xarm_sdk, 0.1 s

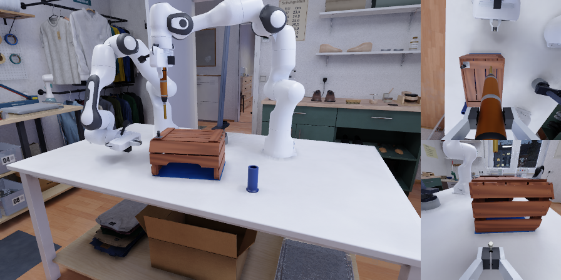R 420 -270 94, -18 98 -11, 98 18 0, 2. L 400 -117 422, 1 -2 -100, -97 -23 -1, 31. Camera 1372 523 468, -88 -38 -29, -39 92 -1
right.set_servo_cartesian([419.9, -270.3, 93.6, -179.8, -83.5, 100.2])
right.set_gripper_position(21)
left.set_servo_cartesian([400.1, -117.3, 421.6, -179.5, -1.3, -76.6])
left.set_gripper_position(328)

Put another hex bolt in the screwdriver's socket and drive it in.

right.set_gripper_position(35)
left.set_servo_cartesian([400.7, -166.9, 408.6, -179.4, -1.5, -76.7])
left.set_gripper_position(0)
